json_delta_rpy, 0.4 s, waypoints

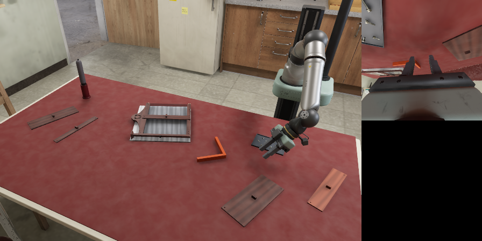R 738 -39 825, 31 -57 -76, 87 48 0, 38. Base. Camera 1682 5 1616, -74 -34 -58, -42 91 0

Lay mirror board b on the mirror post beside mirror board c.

{"arm": {"position": {"x": 127.8, "y": 9.8, "z": -5.5}, "rotation": {"roll": -10.9, "pitch": -6.1, "yaw": 24.3}}, "base": {"forward": 0.0, "left": -0.2, "turn_left": 0.0}}
